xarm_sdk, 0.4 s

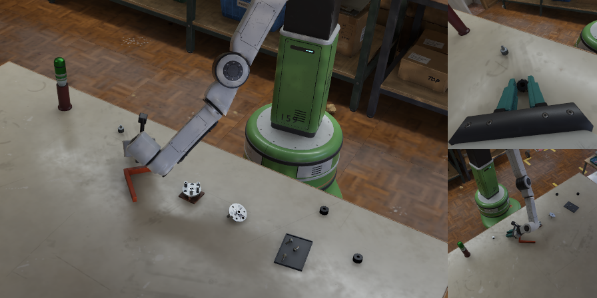R 626 -344 22, -65 -44 -62, -56 83 0, 25. Base. Camera 2071 450 1349, -73 -26 -63, -37 93 5
arm.set_servo_cartesian([625.6, -344.1, 21.6, 179.9, -52.0, -146.1])
arm.set_gripper_position(223)
base.move(0.0, 0.0, 0.0)

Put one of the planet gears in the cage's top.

arm.set_servo_cartesian([625.7, -344.4, 21.9, 180.0, -52.0, -146.4])
arm.set_gripper_position(320)
base.move(0.0, 0.1, 0.0)
